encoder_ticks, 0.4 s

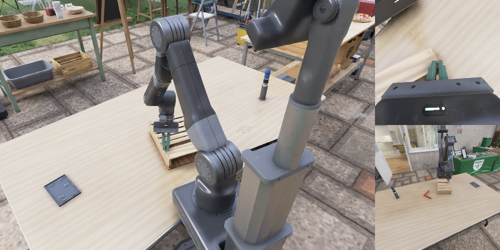R joints -8 45 99 19 59 -158, 400 52 861, -39 23 -89, 46 89 3, 6. Torso joints 473. Base. Camera -409 348 1645, 71 -36 -61, -45 -89 0
1954,2558,3174,2267,2724,246,6,473,0,0,2048

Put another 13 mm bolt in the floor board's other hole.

1951,2557,3179,2270,2715,246,0,473,0,0,2048
